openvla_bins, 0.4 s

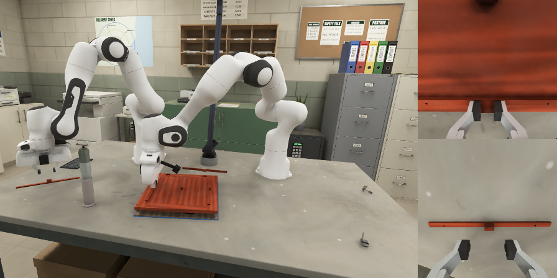R -729 141 1085, -3 97 25, 87 -10 48, 48. L -225 182 997, -3 97 25, -3 25 -97, 17. Camera 494, 3 -97 -25

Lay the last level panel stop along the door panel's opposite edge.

128 128 128 128 128 128 153 128 131 129 129 129 127 0
